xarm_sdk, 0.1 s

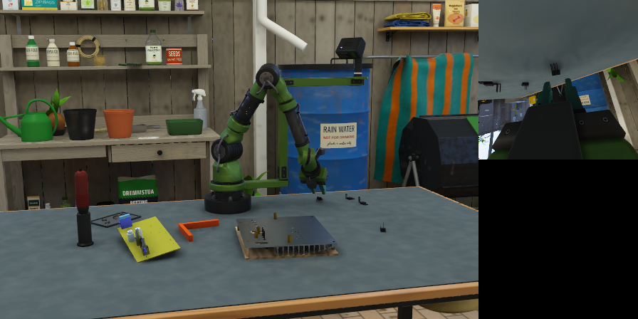R -20 354 46, -58 42 -70, -59 -81 0, 28. Camera 1863 -316 510, -97 19 -17, 19 98 -1
arm.set_servo_cartesian([-19.9, 354.2, 45.5, -179.8, 45.7, -35.8])
arm.set_gripper_position(255)

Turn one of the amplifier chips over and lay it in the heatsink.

arm.set_servo_cartesian([-19.6, 355.6, 40.5, -179.8, 45.6, -35.8])
arm.set_gripper_position(337)
